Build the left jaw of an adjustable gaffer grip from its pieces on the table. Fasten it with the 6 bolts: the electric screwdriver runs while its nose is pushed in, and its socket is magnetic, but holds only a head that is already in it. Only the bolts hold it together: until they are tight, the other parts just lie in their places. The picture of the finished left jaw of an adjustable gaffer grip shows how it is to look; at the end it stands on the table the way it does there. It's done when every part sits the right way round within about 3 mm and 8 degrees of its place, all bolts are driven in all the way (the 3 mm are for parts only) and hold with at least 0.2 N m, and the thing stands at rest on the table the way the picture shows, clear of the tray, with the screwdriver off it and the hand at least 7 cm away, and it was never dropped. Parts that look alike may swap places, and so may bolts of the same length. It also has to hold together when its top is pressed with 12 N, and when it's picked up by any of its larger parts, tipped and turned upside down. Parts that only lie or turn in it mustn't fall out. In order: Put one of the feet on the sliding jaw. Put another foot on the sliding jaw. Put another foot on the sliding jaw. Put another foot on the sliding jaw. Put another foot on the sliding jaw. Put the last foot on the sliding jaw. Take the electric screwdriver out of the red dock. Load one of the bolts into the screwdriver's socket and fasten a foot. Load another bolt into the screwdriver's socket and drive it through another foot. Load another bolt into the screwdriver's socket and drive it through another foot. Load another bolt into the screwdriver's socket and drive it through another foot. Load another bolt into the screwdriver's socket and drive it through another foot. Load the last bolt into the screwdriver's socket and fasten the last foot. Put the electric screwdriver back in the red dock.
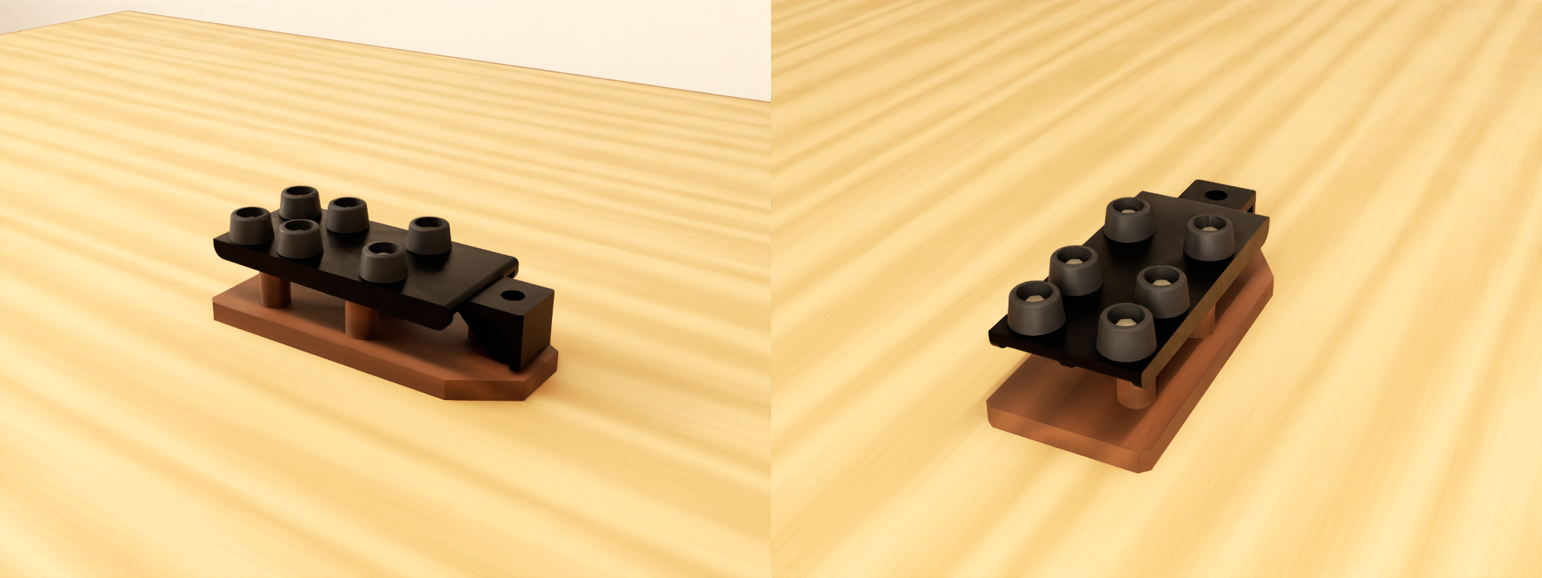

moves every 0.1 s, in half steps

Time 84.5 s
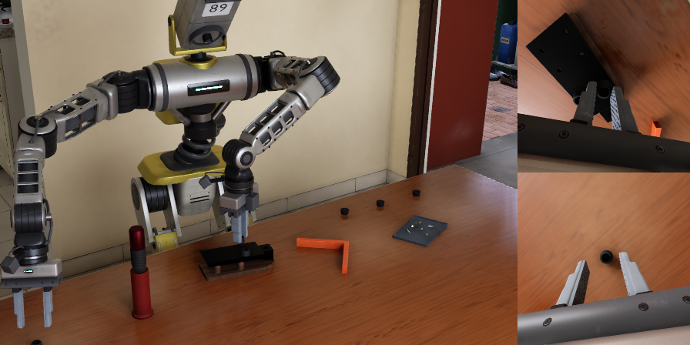C522 R386713566502595470400500493042e373643651 L487709654500600500543500590021e534620697

R498520498498500500500
hold
hold
hold
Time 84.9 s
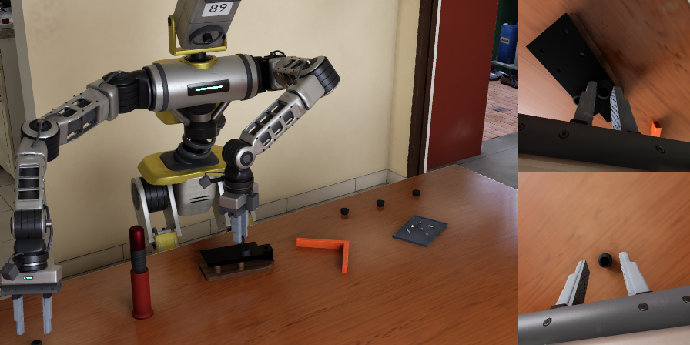C522 R386716566502595469400500493042e373644651 L486709654500600500543500590021e534620697

hold
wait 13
L500506500
L500514500
L502518498
